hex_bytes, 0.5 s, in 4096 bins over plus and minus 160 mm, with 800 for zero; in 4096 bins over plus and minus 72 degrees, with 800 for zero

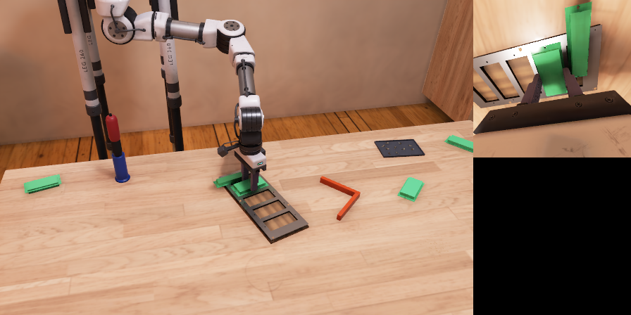R 43 860 1045, 1 100 -2, -49 2 87, 42. Base. Camera 894, 0 59 81, 100 0 0

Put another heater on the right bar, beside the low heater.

7E27EB8207ED800800B537FF7FC800
